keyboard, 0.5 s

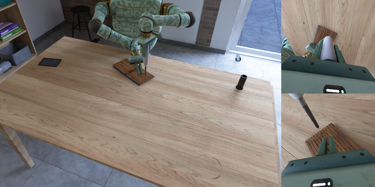R 0 907 1190, 20 60 -77, -97 0 -25, 9. L 37 723 1147, 0 100 0, -61 0 -79, 36. Base. Camera 948, 0 68 73, 100 -1 0

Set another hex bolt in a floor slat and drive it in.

R> a3 f9 w1 i2 L> f24 x10
